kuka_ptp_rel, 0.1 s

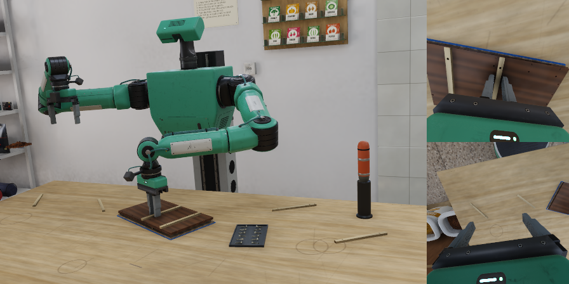R joints 87 63 -60 117 -78 115 -124, 473 -333 310, 0 0 -100, 0 100 0, 110. L joints 72 31 -82 92 74 -88 35, 616 131 32, 1 0 -100, -41 -91 0, 18. Torso joints 562. Base. Camera 1797 937 528, -88 -43 -19, -42 90 -8

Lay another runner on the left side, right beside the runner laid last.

L: PTP_REL {A1 0.53, A2 0.70, A3 0.44, A4 0.55, A5 0.60, A6 -0.68, A7 -0.51}
